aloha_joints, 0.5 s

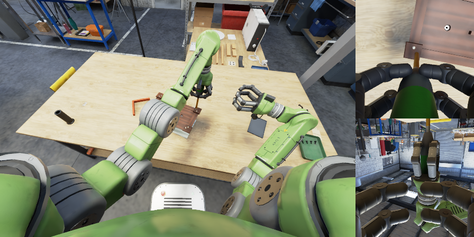R joints 44 -13 52 81 136 -121 -109, 500 -255 326, 57 82 0, -82 57 0, 13, tips 18 -14 131, 18 14 131, -18 15 131, -18 -14 131. L joints -32 40 57 17 63 -151 -12, 560 -108 252, 0 -3 -100, 29 96 -3, 6, tips 19 12 129, 18 -11 130, -18 -6 129, -18 10 129. Torso joints 655. Base. Camera 104 -2 728, 54 1 -84, 1 -100 0
[-0.560, 0.702, 0.998, 0.302, 1.107, -2.629, -0.211, 0.05, 0.019, 0.012, 0.129, 0.018, -0.011, 0.130, -0.018, -0.006, 0.129, -0.018, 0.010, 0.129, 0.763, -0.227, 0.908, 1.406, 2.370, -2.108, -1.904, 0.10, 0.018, -0.014, 0.131, 0.018, 0.014, 0.131, -0.018, 0.015, 0.131, -0.018, -0.014, 0.131, 0.655, 0.000, 0.000, 0.000]

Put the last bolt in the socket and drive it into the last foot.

[-0.557, 0.697, 0.996, 0.307, 1.105, -2.625, -0.217, 0.00, 0.019, 0.001, 0.121, 0.019, 0.013, 0.107, -0.017, 0.009, 0.118, -0.017, -0.013, 0.109, 0.763, -0.226, 0.908, 1.405, 2.373, -2.109, -1.904, 0.10, 0.018, -0.014, 0.131, 0.018, 0.014, 0.131, -0.018, 0.015, 0.131, -0.018, -0.015, 0.131, 0.655, 0.000, 0.000, 0.000]
